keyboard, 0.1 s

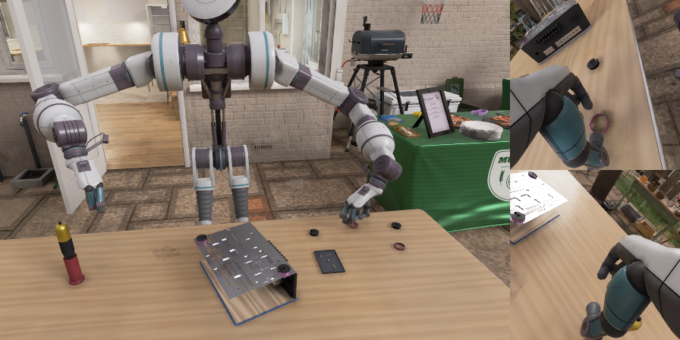R -500 548 908, 0 100 0, 53 0 -85, 28, tips 24 24 133, 25 92 135, 9 55 93. L 399 760 1141, 0 100 0, 87 0 50, 28, tips 24 -24 133, 25 -92 135, 9 -54 93. Base. Camera 782, 0 42 91, 100 1 0

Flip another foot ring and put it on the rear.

L> a1 f4 e1 x1
